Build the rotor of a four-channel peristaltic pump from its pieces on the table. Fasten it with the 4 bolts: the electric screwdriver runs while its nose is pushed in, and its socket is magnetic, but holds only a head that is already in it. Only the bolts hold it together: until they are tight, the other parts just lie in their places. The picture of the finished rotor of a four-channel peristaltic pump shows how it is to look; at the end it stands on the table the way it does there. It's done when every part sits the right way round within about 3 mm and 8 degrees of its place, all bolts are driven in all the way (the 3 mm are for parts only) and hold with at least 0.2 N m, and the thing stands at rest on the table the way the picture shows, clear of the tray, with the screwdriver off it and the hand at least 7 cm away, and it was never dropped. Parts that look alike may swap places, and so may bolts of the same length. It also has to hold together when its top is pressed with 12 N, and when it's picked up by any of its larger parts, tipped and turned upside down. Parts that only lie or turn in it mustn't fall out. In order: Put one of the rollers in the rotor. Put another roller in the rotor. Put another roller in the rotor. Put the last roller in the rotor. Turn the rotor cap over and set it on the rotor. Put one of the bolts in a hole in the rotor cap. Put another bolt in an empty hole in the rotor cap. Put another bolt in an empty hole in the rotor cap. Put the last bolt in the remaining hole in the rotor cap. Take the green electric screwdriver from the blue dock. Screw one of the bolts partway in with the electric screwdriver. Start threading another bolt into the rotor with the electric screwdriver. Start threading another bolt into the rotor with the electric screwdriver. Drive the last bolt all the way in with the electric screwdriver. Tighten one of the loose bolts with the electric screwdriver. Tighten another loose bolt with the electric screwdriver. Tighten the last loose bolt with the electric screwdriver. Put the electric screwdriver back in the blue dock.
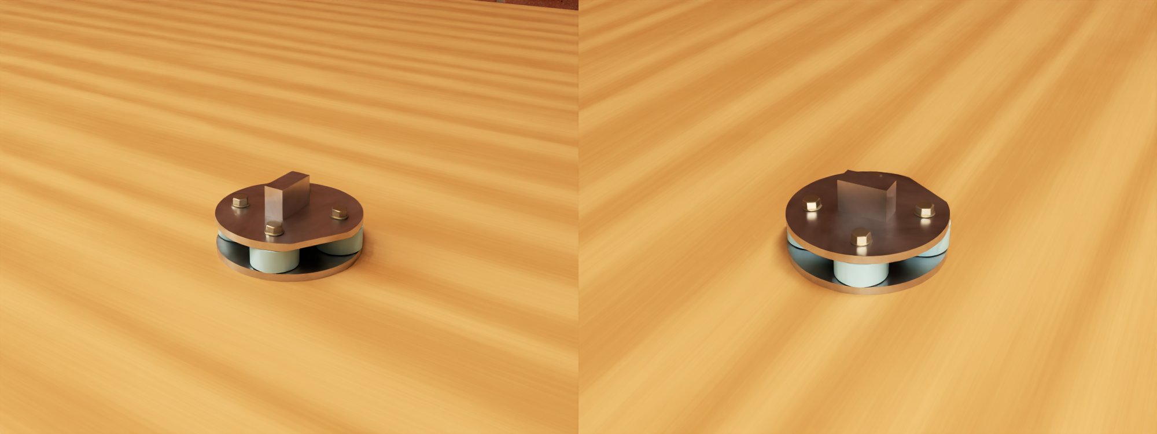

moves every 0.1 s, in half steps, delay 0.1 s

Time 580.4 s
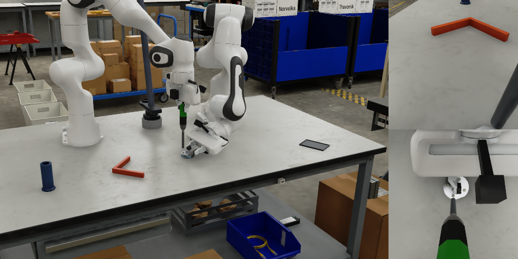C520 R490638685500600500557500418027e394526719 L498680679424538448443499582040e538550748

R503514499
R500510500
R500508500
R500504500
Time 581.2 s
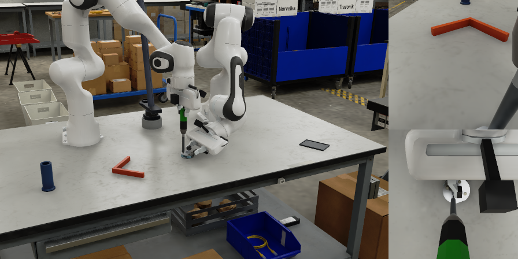C520 R490642685500600500557500418027e397527717 L498680679424538448443498582040e538550748

R500508500
R499510502
R500506500
R500508500
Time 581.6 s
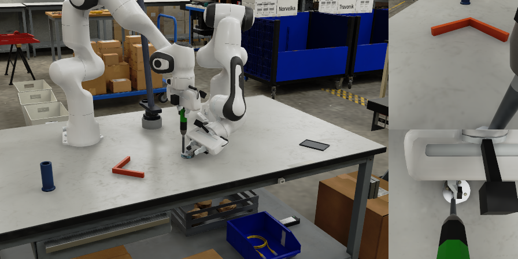C520 R491643685500600500557500418027e397527716 L498680679424538448443498582040e538550748

hold
hold
hold
hold
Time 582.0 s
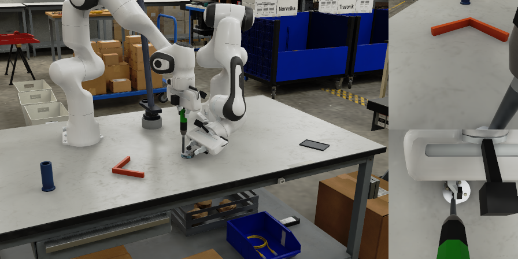C520 R491643685500600500557500418027e397527716 L498680679424538448443498582040e538550748

hold
R499508502
hold
R498508499
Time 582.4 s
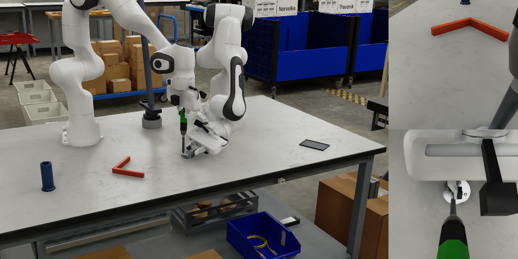C520 R491644685500600500557500418027e397527716 L498680679424538448443498582040e538550748

hold
hold
R500506500500502500500
R500508500
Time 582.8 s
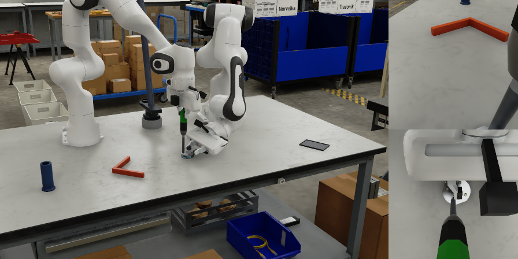C520 R491644685500600500557500418027e398527716 L498680679424538448443498582040e538550748

hold
hold
hold
hold
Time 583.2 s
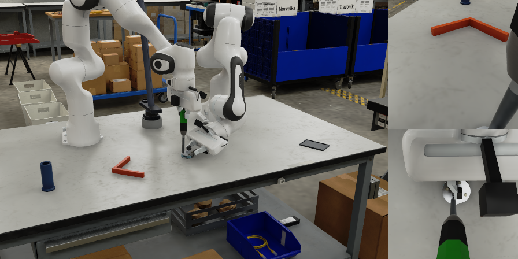C520 R491644685500600500557500418027e398527716 L498680679424538448443498582040e538550748

hold
hold
hold
R499508502
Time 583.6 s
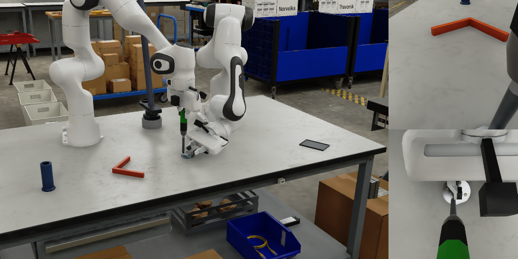C520 R491644685500600500557500418027e398527716 L498680679424538448443498582040e538550748

hold
hold
hold
hold
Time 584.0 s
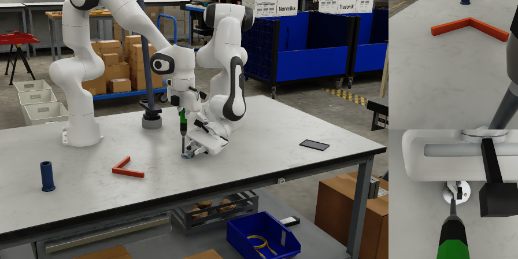C520 R491644685500600500557500418027e398527716 L498680679424538448443498582040e538550748

hold
hold
hold
hold
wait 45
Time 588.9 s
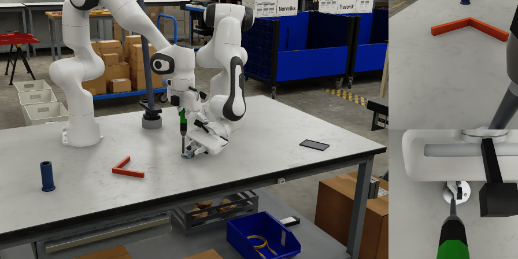C520 R491644685500600500557500418027e398527716 L498680679424538448443498582040e538550747

hold
L501514503
hold
hold
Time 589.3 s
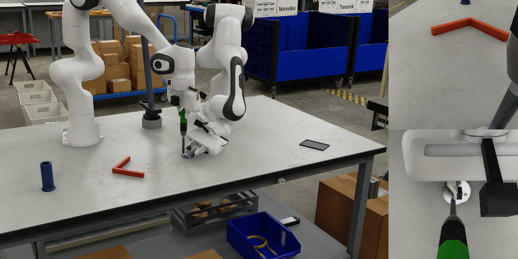C520 R491644685500600500557500418027e398527716 L498680679424538448443498582040e538550747

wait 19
R500494500
R500480500
R501466506
R503456509
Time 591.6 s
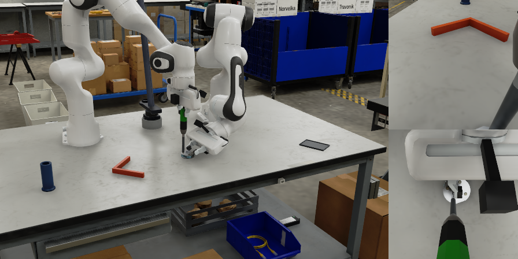C520 R491642685500600500557500418027e397527716 L498680679424538448443498582040e538550747

R510466517
R516484526
R515496525
R510500517
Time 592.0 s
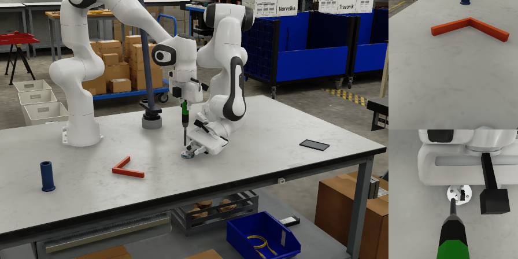C520 R493636689500600500557500418027e394526719 L498680679424538448443498582040e538550747

R504502508
hold
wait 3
R500498500
hold
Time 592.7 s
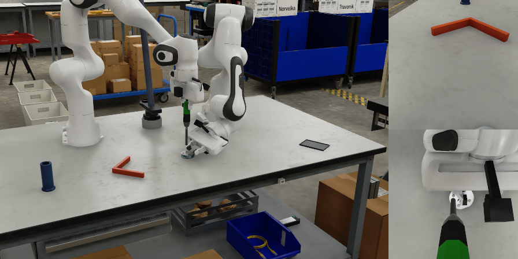C520 R494636691500600500557500418027e395526719 L498680679424538448443498582040e538550747

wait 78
R500502500
R501512498
R501520498
R501522498
R500516500
